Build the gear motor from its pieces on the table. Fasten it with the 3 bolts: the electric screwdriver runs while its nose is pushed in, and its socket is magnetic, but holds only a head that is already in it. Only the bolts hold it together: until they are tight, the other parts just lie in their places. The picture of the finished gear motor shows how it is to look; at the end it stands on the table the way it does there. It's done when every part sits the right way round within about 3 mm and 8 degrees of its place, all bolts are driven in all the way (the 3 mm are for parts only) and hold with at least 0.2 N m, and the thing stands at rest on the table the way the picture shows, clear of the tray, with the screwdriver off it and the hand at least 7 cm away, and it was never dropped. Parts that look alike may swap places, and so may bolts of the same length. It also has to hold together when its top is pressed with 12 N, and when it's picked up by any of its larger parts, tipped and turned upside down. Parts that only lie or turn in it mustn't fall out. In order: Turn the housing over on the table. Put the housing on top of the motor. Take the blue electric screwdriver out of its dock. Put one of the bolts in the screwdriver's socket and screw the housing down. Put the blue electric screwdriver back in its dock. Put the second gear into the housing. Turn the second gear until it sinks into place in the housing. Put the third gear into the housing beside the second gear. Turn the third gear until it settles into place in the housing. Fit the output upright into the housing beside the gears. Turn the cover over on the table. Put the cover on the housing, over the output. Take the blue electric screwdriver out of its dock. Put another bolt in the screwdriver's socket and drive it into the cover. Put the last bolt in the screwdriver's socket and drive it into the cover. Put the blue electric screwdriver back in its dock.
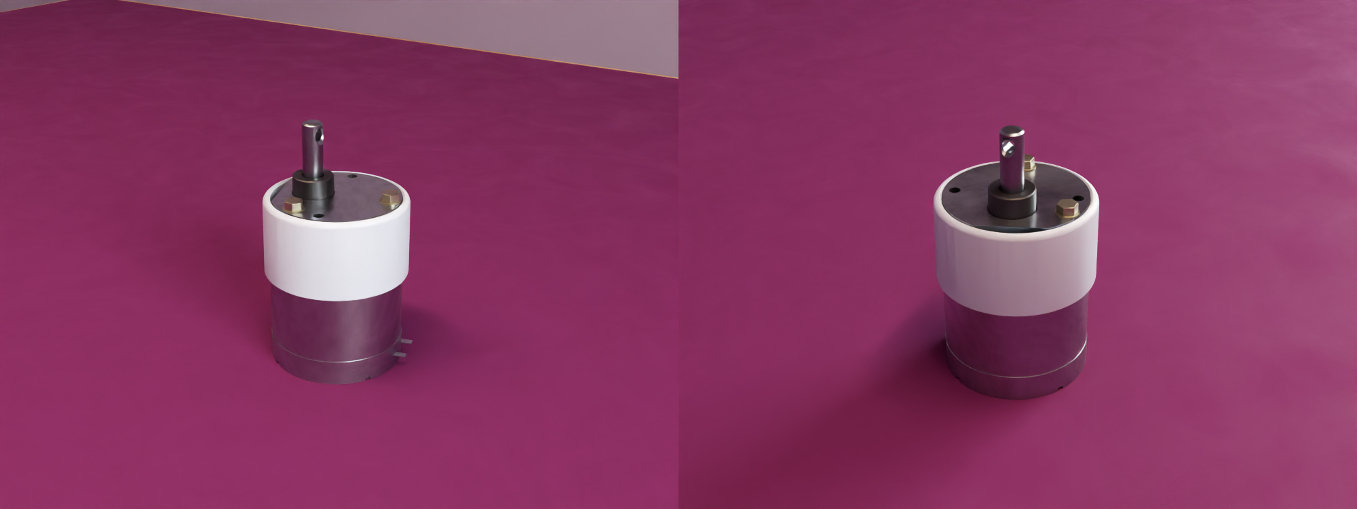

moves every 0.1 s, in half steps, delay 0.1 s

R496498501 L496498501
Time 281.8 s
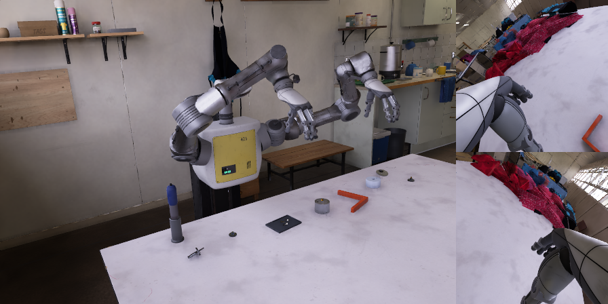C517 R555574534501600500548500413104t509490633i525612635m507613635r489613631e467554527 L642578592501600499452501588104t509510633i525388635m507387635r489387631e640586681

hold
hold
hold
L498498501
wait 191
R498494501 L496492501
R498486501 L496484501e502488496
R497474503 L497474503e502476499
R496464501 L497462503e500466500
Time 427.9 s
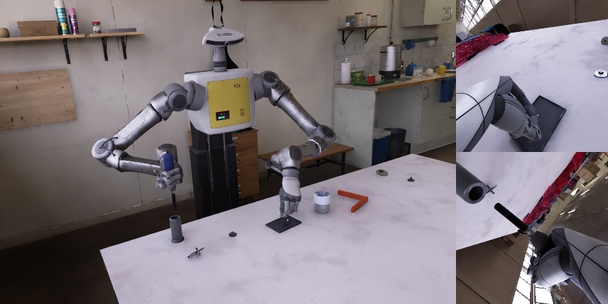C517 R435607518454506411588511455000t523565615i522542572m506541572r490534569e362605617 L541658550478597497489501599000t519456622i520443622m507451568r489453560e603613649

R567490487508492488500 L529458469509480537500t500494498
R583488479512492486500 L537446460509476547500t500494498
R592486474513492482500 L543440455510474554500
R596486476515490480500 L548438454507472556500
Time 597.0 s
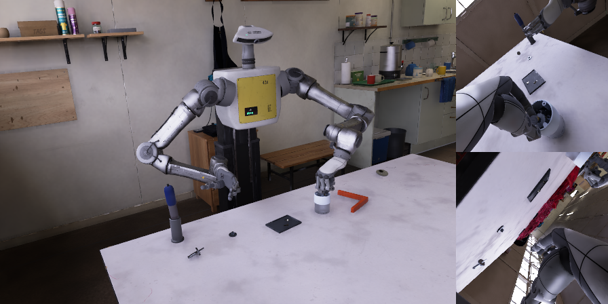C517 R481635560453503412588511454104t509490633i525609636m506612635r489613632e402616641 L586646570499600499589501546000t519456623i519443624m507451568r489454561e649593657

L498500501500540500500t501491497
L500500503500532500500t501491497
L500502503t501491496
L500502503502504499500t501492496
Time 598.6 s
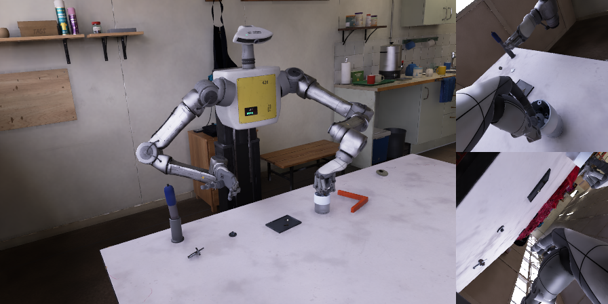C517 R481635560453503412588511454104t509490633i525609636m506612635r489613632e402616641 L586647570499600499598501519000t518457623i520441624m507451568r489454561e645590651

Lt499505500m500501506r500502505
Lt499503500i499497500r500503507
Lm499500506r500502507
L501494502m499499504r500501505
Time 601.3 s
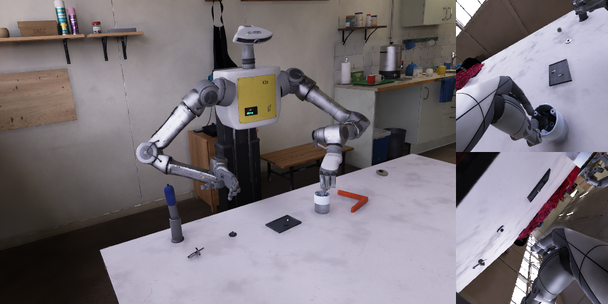C517 R481635560453503412588511454104t509490633i525609636m506612635r489613632e402616641 L586644570500600499541501591001t518462623i519437624m507453580r489457571e646605665

L501498504499442498500
L500498503500454500500
L500500503502466499500
L500500503500482497500
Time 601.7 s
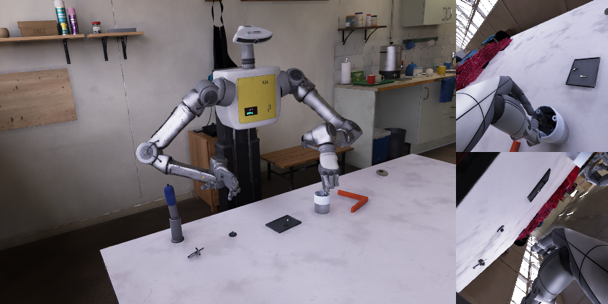C517 R481635560453503412588511454104t509490633i525609636m506612635r489613632e402616641 L586644570499600498502502600001t518462623i519437624m507453580r489457571e638614666

hold
L503498503
hold
hold
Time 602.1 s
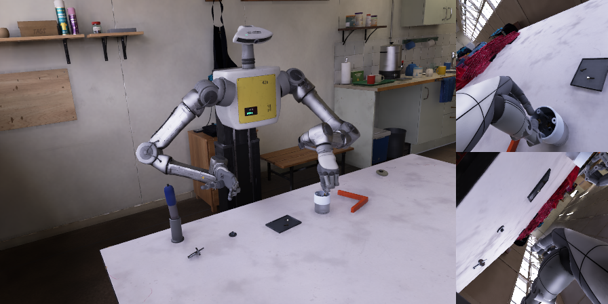C517 R481635560453503412588511454104t509490633i525609636m506612635r489613632e402616641 L586644570500600498494502600001t518462623i519437624m507453580r489457571e636616666

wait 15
L500500503
L501506502
L503510503
L503514503
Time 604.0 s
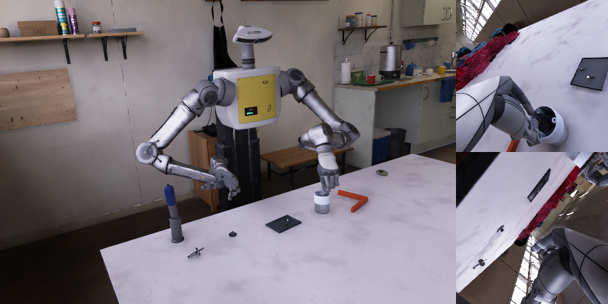C517 R481635560453503412588511454104t509490633i525609636m506612635r489613632e402616641 L586644570501600498494502600001t518462623i519437624m507453580r489457571e636616666

L503514503
L501510502
L501504502t500498500i500502500
L500502503500500500500t500496499i500503499r500500499
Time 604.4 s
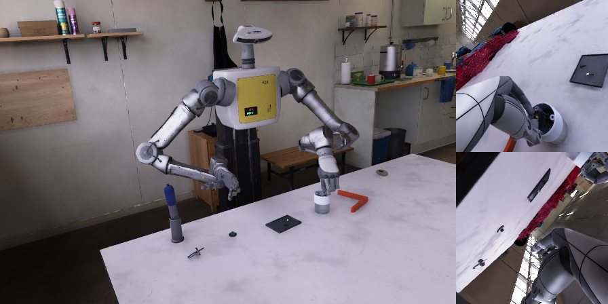C517 R481635560453503412588511454104t509490633i525609636m506612635r489613632e402616641 L586647570501600499494501600001t518462623i519437624m507453580r489457571e635617667

Lt501493498i501506498m500500497r500500497
Lt501493497i501506497
Lt500493497i501507497m500500496r500500497
Lt500495498m500500497r500500497
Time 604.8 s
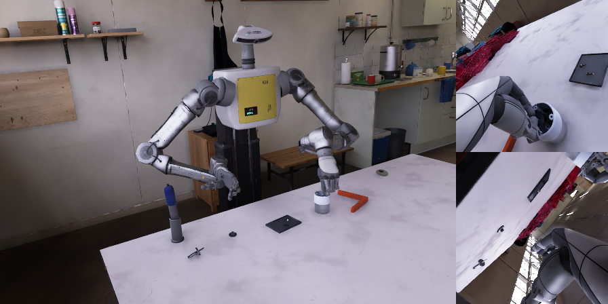C517 R481635560453503412588511454104t509490633i525609636m506612635r489613632e402616641 L586648570501600499494501600000t518457621i519440623m507453577r489457569e635617667

Lt500495499m500500497r500500497
L500498503t500496499i501503499m500500497r500500497
Lt500498500i500501500m500500497r500499497
hold
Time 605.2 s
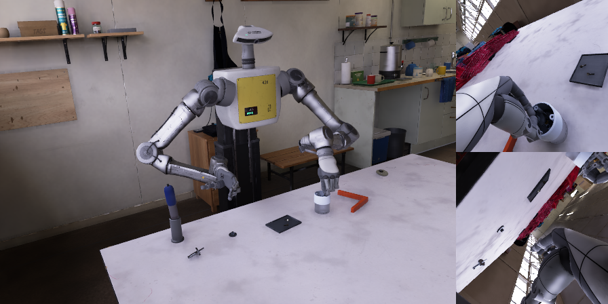C517 R481635560453503412588511454104t509490633i525609636m506612635r489613632e402616641 L586647570501600499494501600000t519456621i520442622m507453574r489457565e635617667

Lt500497499r500499499
Lt500497499i500502500
Lt500497499m500500501
Lt500497499r500500501
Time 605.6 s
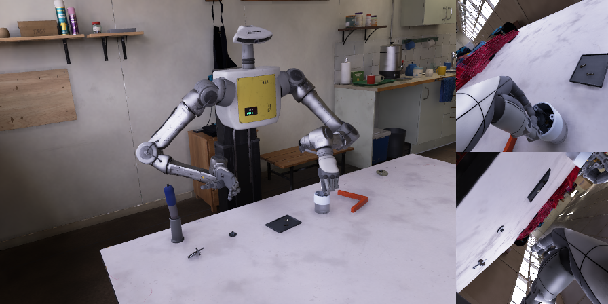C517 R481635560453503412588511454104t509490633i525609636m506612635r489613632e402616641 L586647570501600499494501600000t519456621i519442623m507453572r489455564e635617667

Lt500497499
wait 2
L501498502
L501496502
L501494502
L501492502t500496499i500503499
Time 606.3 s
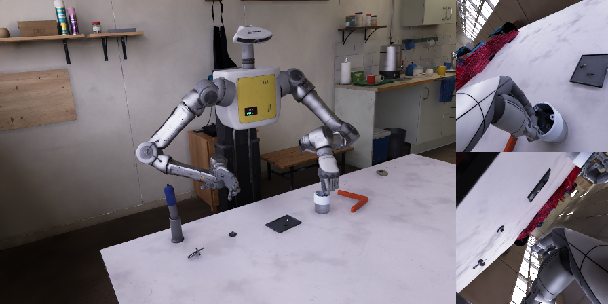C517 R481635560453503412588511454104t509490633i525609636m506612635r489613632e402616641 L586647570501600499494501600000t519456621i519442623m507453572r489455564e635617667

Lt500496499
L500494503t500495498i501504498m500499499r500499499
L500494503t500494498i501505498m500499498r500499498
Lt500493497i501506497m500499497
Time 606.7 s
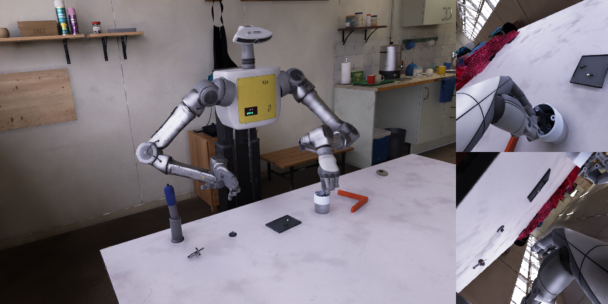C517 R481635560453503412588511454104t509490633i525609636m506612635r489613632e402616641 L586646570501600499494501600000t519456622i520442623m507452572r489455564e636617666

L501494502500502500500t500493497r500499498
L501496502500516500500t500493497i501507497m500500498r500499498
L500496500500530500500t500493497e530472499
L501498502500538500500t500493497m500500499
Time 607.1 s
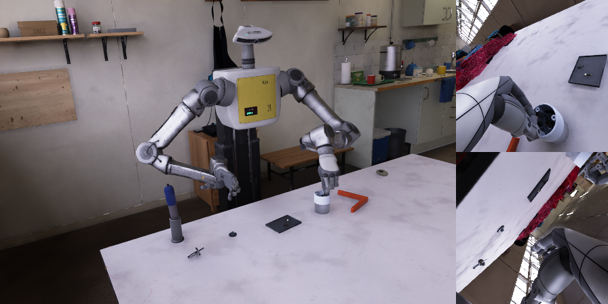C517 R481635560453503412588511454104t509490633i525609636m506612635r489613632e402616641 L586646570501600499502501600000t519456622i519443623m507452569r489454561e637616666

L501498502500540500500t500492497
L501498502501540502500t500492497
L500498500501540502500t501492497
L500498500500538503500t501492497
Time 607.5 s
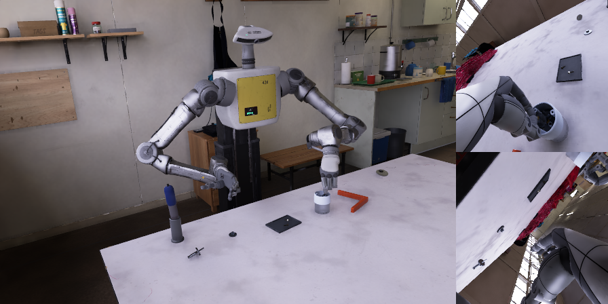C517 R481635560453503412588511454104t509490633i525609636m506612635r489613632e402616641 L586646570501600499530500596000t519455622i519443624m507452568r489453561e643609666

L498498501498540501500t501492497i502508496
L498498501498540501500t501492497
L498498501500540500500t501492497
L498498501501540502500t501492497
